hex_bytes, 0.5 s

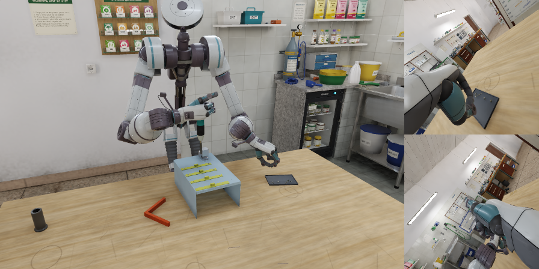R 39 327 1200, 61 -5 79, 79 -3 -61, 0, tips 84 117 98, 32 51 85, 6 50 84. L 348 672 1242, 34 94 0, -81 30 51, 0, tips 24 -49 133, 28 -65 135, 9 -55 81. Base. Camera 752, 0 37 93, 100 1 0

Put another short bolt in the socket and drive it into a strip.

8359E5A11800800800FFF80080080080080080080080080090583A676B7B67CBA5FFF80080080080D8107F7800800800800800800
